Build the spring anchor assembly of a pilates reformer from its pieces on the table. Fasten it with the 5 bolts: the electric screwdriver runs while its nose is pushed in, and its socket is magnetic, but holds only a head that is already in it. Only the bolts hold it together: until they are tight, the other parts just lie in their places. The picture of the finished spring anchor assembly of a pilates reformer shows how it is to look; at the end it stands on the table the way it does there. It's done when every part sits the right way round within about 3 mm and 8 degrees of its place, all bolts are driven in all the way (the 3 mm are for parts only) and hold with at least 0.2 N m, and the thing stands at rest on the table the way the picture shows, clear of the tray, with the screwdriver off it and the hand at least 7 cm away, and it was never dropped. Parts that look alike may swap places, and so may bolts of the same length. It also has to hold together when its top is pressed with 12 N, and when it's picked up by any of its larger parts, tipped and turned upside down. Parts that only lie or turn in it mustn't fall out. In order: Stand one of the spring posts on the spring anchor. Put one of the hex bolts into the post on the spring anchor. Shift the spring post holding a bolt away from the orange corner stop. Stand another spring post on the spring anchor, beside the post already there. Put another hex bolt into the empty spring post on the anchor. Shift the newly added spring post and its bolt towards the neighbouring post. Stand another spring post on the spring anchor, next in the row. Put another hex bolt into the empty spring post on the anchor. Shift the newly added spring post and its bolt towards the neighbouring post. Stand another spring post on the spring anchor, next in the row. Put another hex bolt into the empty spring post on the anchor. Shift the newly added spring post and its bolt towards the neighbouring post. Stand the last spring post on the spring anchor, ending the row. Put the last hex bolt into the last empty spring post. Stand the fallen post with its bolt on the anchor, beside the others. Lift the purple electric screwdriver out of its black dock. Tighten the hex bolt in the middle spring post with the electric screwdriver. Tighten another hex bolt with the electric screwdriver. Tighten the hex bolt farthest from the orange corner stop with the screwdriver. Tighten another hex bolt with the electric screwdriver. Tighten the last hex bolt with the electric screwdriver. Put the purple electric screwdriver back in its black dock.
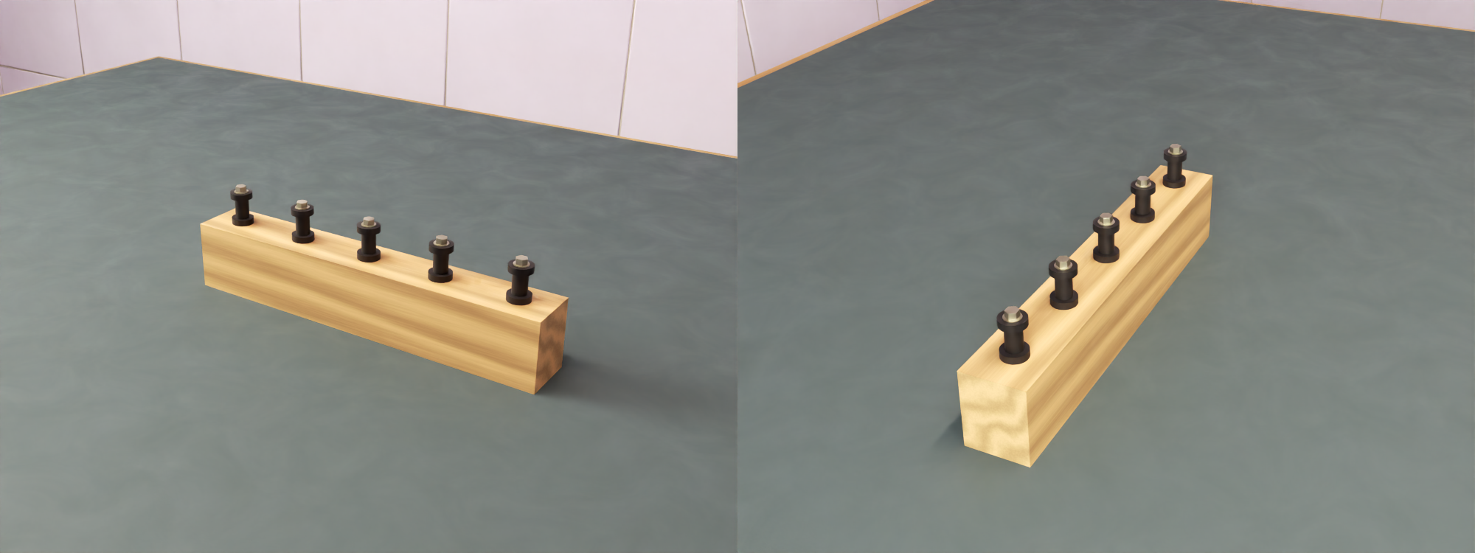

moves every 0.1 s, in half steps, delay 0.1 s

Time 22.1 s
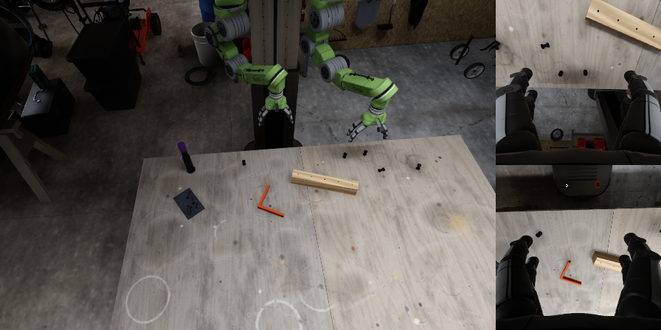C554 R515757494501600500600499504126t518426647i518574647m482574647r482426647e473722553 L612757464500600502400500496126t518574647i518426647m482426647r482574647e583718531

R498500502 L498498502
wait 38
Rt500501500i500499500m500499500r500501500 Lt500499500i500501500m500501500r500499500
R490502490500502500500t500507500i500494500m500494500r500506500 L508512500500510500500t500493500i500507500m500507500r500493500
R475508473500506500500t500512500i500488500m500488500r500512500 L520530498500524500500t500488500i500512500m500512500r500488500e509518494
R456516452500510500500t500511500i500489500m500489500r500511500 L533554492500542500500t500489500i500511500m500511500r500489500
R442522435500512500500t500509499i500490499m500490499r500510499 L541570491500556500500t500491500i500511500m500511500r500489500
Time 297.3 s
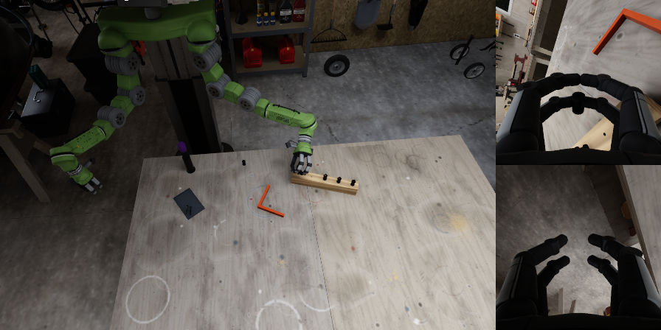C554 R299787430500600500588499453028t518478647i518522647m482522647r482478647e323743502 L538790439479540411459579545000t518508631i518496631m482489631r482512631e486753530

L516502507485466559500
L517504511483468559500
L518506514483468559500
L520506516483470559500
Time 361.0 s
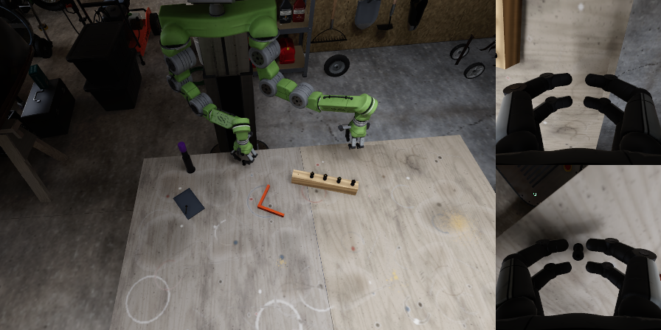C554 R474815482500600499588500453023t518480631i518519630m482519630r482481630e422765538 L607787479502600501495499600016t518516631i518484631m482484631r482516631e549746523

R497526503
R496516501
R498508500
hold
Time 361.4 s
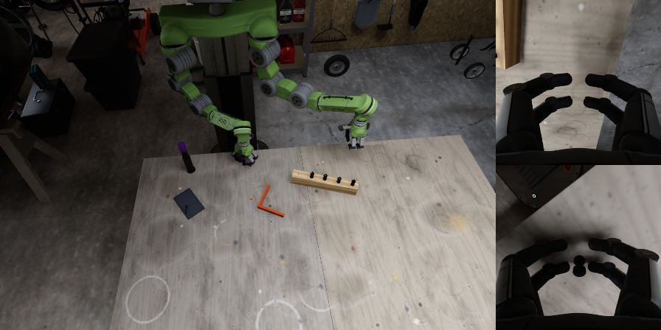C554 R475821483500600499588500453026t518479631i518521631m482521631r482479631e422767539 L607787479502600501495499600016t518516631i518484631m482484631r482516631e549746523

hold
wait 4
Rt500504500i500496500m500496500r500504500
Rt500506500i500495500m500495500r500505500
Ri500495500m500495500r500505500
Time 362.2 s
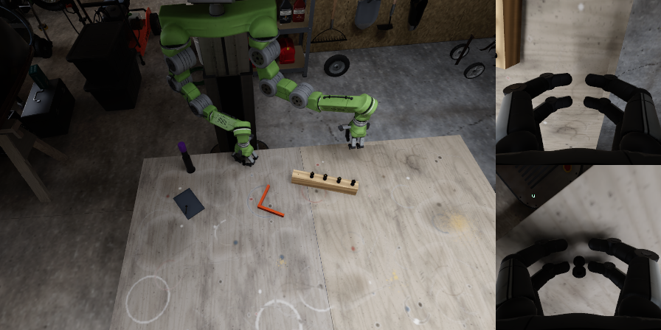C554 R475821483500600499588500453024t518480631i518520631m482521631r482480631e422767539 L607787479502600501495499600016t518516631i518484631m482484631r482516631e549746523

Rt500503500i500495500m500495500r500505500
Rt500502500i500495500m500495500r500505500
Rt500503500i500495500m500495500r500505500
Rt500503500i500495500m500495500r500505500
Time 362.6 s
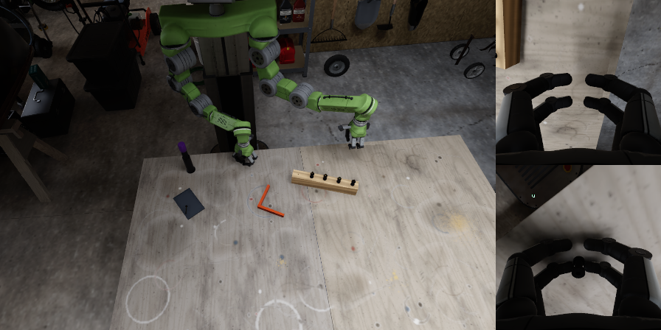C554 R475821483500600499588500453013t518485631i518514631m482514631r482486631e422767539 L607787479502600501495499600016t518516631i518484631m482484631r482516631e549746523

Rt500504500i500495500m500500499r500500499
Rt500504500i500495500m500500499r500500499
Rt500504500i500495500
Rt500504500i500496500
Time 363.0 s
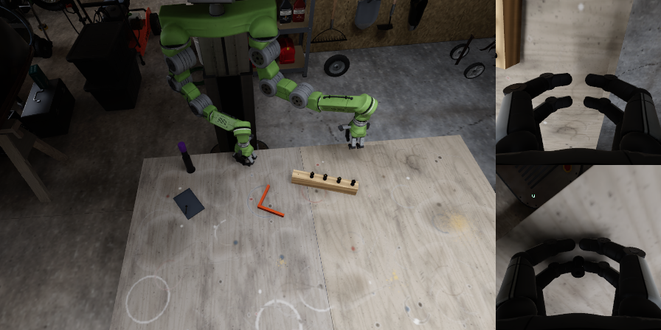C554 R475821483500600499588500453002t518490631i518508631m482514631r482487631e422767539 L607787479502600501495499600016t518516631i518484631m482484631r482516631e549746523

Rt500504500
Rt500502499i500499499
Rt500500499i500497498m500497499r500503499
hold
Rt500501499i500496498m500496499r500504499
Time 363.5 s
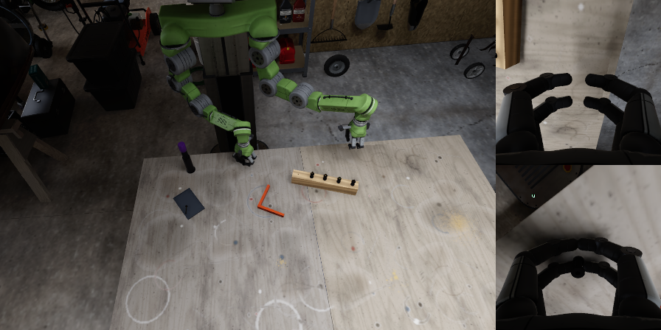C554 R475821483500600499588500453000t518493631i518506631m482514631r482487631e422767539 L607787479502600501495499600016t518516631i518484631m482484631r482516631e549746523

Rr500503499
hold
hold
hold
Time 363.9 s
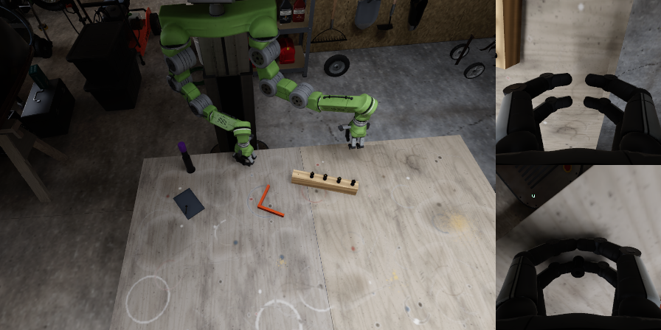C554 R475821483500600499588500453000t518492631i518505631m482513631r482488631e422767539 L607787479502600501495499600016t518516631i518484631m482484631r482516631e549746523

hold
hold
hold
hold
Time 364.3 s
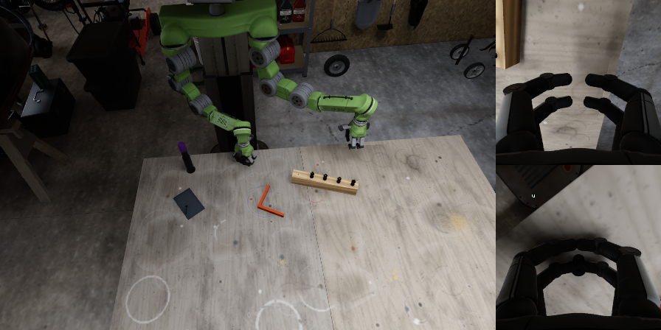C554 R475821483500600499588500453000t518492631i518505631m482511631r482489631e422767539 L607787479502600501495499600016t518516631i518484631m482484631r482516631e549746523

Rm500499499
hold
R498494500502500498500
R500486498505502497500
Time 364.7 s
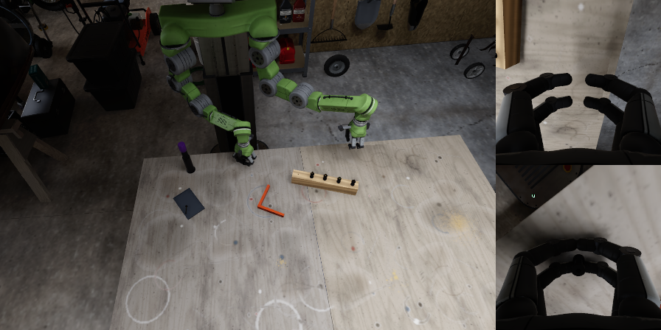C554 R475821483500600499588499453000t518492631i518505631m482511630r482489631e422767539 L607787479502600501495499600016t518516631i518484631m482484631r482516631e549746523

R503484495514510491500
R506486490523516484500
R505490485532524478500
R506492480539528473500
